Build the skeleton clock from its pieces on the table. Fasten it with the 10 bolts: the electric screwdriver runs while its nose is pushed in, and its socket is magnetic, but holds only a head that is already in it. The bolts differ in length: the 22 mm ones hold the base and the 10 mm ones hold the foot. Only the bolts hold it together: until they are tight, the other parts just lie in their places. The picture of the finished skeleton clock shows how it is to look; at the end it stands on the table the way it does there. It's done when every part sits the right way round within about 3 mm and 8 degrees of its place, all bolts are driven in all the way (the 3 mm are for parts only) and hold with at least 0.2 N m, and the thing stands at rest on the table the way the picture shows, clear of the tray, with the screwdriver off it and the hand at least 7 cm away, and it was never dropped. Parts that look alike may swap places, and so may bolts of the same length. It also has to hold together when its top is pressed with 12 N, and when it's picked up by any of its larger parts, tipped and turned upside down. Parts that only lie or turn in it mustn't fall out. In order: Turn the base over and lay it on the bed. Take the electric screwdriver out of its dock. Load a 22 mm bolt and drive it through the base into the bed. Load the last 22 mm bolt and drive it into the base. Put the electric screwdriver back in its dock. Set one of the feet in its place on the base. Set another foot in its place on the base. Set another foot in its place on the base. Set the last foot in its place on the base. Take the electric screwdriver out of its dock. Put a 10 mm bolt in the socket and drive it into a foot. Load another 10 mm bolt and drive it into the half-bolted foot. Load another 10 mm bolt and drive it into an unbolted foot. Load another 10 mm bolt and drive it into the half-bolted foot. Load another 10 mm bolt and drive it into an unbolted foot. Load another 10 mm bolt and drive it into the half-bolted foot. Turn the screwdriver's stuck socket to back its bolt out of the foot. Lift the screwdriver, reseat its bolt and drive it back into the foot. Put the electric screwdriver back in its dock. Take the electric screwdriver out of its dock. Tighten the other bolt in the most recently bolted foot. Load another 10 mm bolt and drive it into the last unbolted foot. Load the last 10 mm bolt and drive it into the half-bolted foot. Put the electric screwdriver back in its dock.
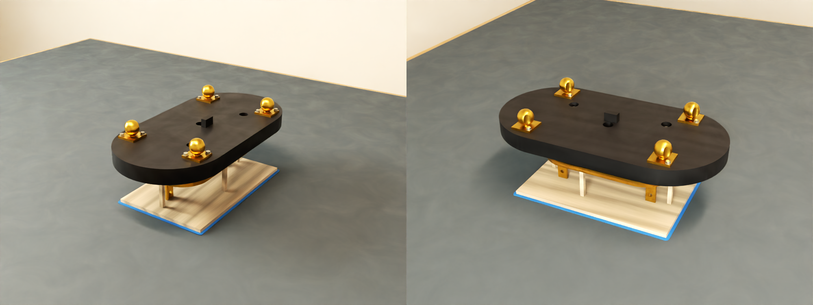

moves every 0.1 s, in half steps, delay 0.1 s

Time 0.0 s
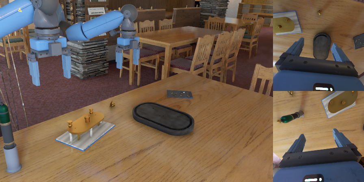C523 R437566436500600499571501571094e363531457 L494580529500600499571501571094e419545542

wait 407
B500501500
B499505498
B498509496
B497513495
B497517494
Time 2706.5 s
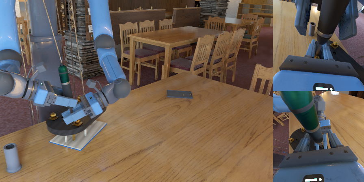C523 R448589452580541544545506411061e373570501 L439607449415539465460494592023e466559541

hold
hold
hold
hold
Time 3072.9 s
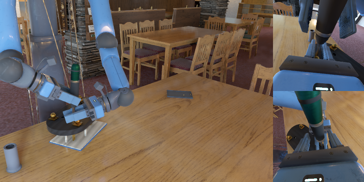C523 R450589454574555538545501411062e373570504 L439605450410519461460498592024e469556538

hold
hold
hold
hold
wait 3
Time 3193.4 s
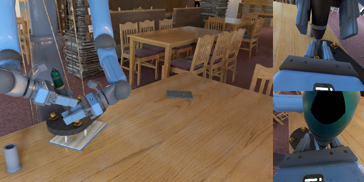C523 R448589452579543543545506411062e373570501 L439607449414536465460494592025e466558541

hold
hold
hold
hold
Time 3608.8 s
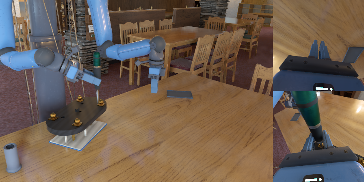C523 R465588496588545515517499401030e352573536 L527614534499600499526501596011e464573580

hold
hold
hold
hold
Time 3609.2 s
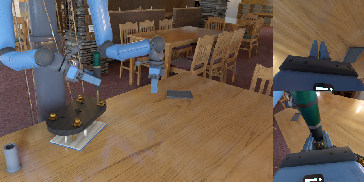C523 R466588496588545515517499401030e352573536 L527614534499600499526501596011e464573580

hold
hold
hold
hold
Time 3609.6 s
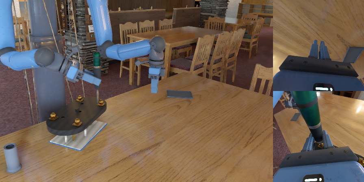C523 R466588496588545515517499401030e352573536 L527614534499600499526501596011e464573580

hold
hold
hold
hold
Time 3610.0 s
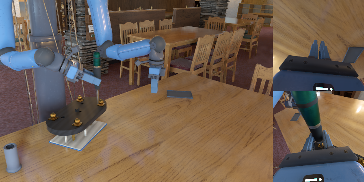C523 R466588496588545515517499401030e352573536 L527614534499600499526501596011e464573580

hold
hold
hold
hold
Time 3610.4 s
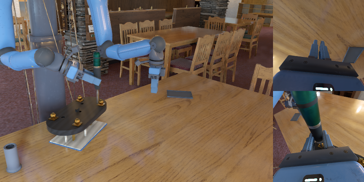C523 R465588496588545515517499401030e352573536 L527614534499600499526501596011e464573580

hold
hold
hold
hold
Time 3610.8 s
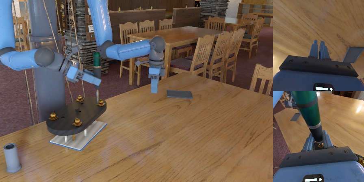C523 R466588496588545515517499401030e352573536 L527614534499600499526501596011e464573580

hold
hold
hold
hold
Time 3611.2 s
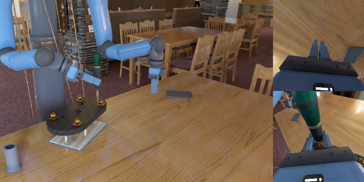C523 R466588496588545515517499401030e352573536 L527614534499600499526501596011e464573580

hold
hold
hold
hold
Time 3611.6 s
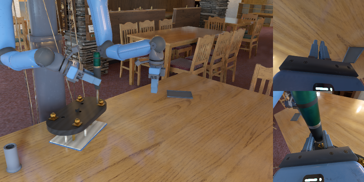C523 R466588496588545515517500401030e352573536 L527614534499600499526501596011e464573580

hold
hold
hold
hold
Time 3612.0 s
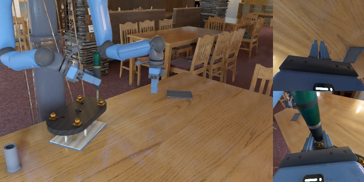C523 R466588496588545515517499401030e352573536 L527614534499600499526501596011e464573580

hold
hold
hold
hold
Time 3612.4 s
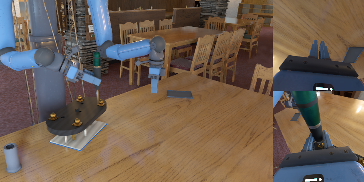C523 R466588496588545515517500401030e352573536 L527614534499600499526501596011e464573580

hold
hold
hold
hold
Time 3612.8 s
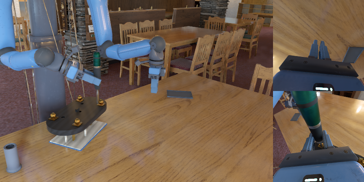C523 R465588496588545515517499401030e352573536 L527614534499600499526501596011e464573580

hold
R500514500
R500508502
R502500502
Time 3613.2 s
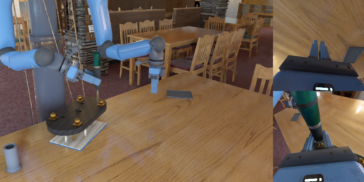C523 R465588496588545515517499401030e352573536 L527614534499600499526501596011e464573580

R502494500
R500492500
R498494500
hold
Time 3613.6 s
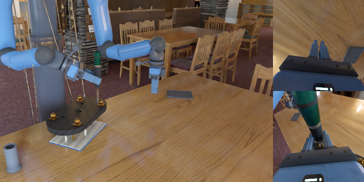C523 R466586496587546515517500401030e353573536 L528614534499600499526501596011e464573580

hold
hold
hold
hold
hold
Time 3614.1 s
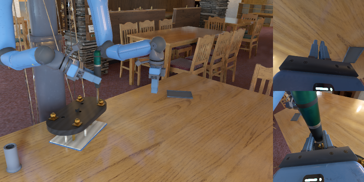C523 R466586496588546515517500401030e353573536 L527614534499600499526501596011e464573580

hold
hold
hold
hold
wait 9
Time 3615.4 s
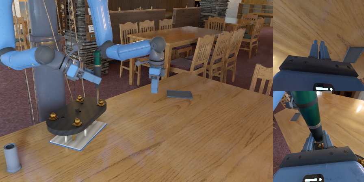C523 R466586496588546515517500401030e353573536 L527614534499600499526501596011e464573580

hold
hold
hold
hold
hold
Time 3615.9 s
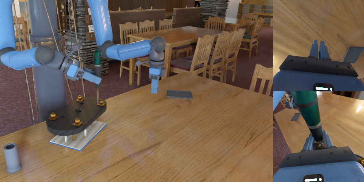C523 R466586496588546515517500401030e353573536 L527614534499600499526501596011e464573580

hold
hold
hold
hold
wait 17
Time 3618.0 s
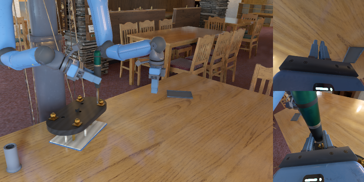C523 R466586496588546515517500401030e353573536 L527614534499600499526501596011e464573580

hold
hold
hold
hold
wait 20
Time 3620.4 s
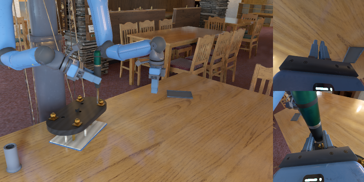C523 R466586496588546515517500401030e353573536 L527614534499600499526501596011e464573580

hold
hold
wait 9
R498496500 L496498499500502500505
R498492502 L487496494500510500500
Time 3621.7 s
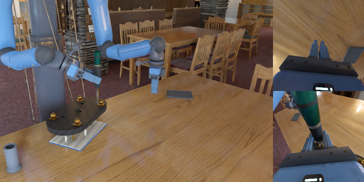C523 R466586496588546515517500401030e353573536 L527614534499600499526501596011e464573580

R498486502 L476494488500518498504
R498482502 L462490477498528498500
R498478500 L449488471496538499500
R498472500 L442486464496546499500
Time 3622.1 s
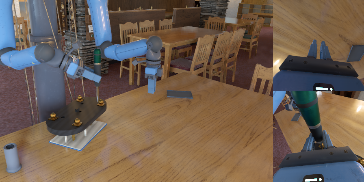C523 R466584496587546515517500401030e353573535 L522613531500600498539502592016e462573580

R495470497 L437486461497550496506
R490474485 L435486461497550496500
R481480470 L437486461496550499509
R466486453 L437486461496550499500
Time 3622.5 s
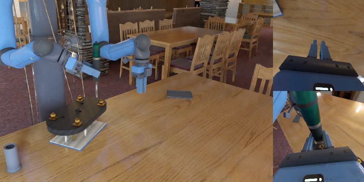C523 R464578494587546515517500401030e354574535 L509610523502600496570502572015e457574582

R454492438500500498500 L438484463498550498507
R447494431 L438482465497550496500
R446494427502500498500 L438482463495550497503
R451494429 L438484463497550496500
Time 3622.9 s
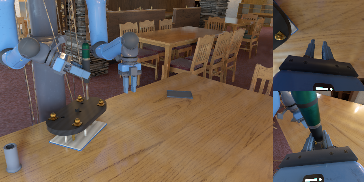C523 R455576482588545515517500401030e358574534 L495606514502600493592501540027e455574583

R458492436 L438484463497548494503
R470494452 L437486461497548494500
R481496470 L439486459497550496503
R492496487500500498500 L443486460497548496500
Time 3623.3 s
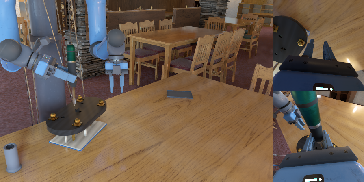C523 R446575468588545515517500401030e362574528 L482603506503599490600497504033e454574581

L448490467497544496500
L456496474497536496500
L467502481497526496500
L480514489498516498500
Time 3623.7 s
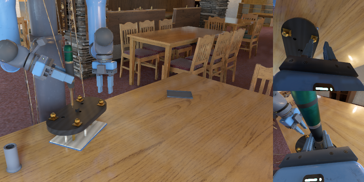C523 R445575466588544515517500401030e363574527 L470601498503599488595494471036e453573578

L489520496500506500505
L496514501
hold
hold
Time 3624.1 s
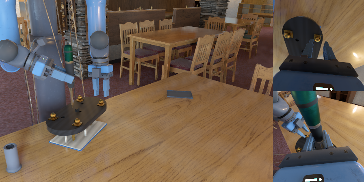C523 R445575467588544515517500401030e363574527 L467604497503599487593492464036e453573578

hold
L500498500500500500497
hold
hold
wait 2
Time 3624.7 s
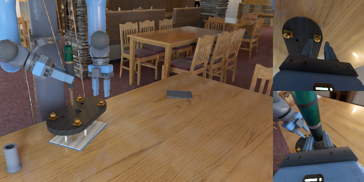C523 R445575467588544515517500401030e363574527 L467604497503599487593493464039e453573578

hold
hold
hold
hold
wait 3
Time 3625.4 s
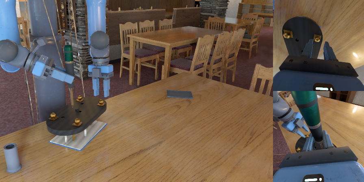C523 R445575467588544515517500401030e363574527 L467604497503599487593493464038e453573578

hold
hold
hold
hold
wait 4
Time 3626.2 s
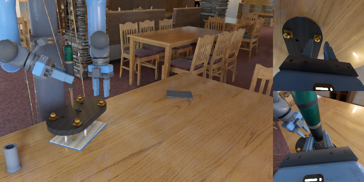C523 R445575467588544515517500401030e363574527 L467604497503599487593493464038e453573578

hold
hold
hold
hold
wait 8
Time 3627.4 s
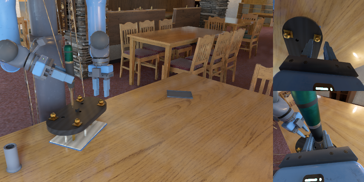C523 R445575467588544515517500401030e363574527 L467604497503599487593493464038e453573578

hold
hold
hold
hold
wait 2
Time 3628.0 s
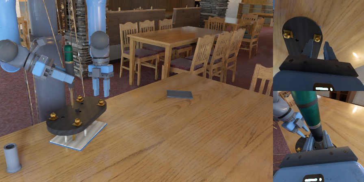C523 R445575467588544515517500401030e363574527 L467604497503599487593493464038e453573578

hold
hold
hold
hold
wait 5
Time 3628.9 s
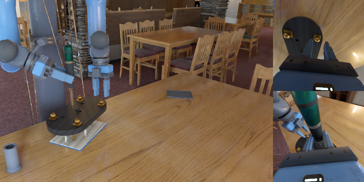C523 R445575467588544515517500401030e363574527 L467604497503599487593493464038e453573578

hold
hold
hold
hold
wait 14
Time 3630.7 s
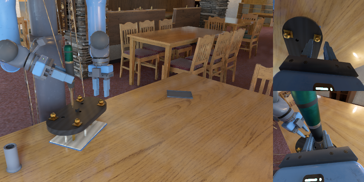C523 R445575467588544515517500401030e363574527 L467604497503599487593493464038e453573578

hold
hold
hold
hold
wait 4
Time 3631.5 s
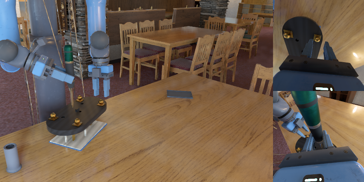C523 R445575467588544515517500401030e363574527 L467604497503599487593493464038e453573578

hold
hold
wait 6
L500502500
L498508500504500501500
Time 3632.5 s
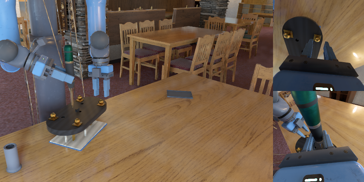C523 R445575467588544515517500401030e363574527 L467604497503599487593493464038e453573578

L496514501511500504500
L496518501515498504500
L498522500515496504500
L498520500510498502500
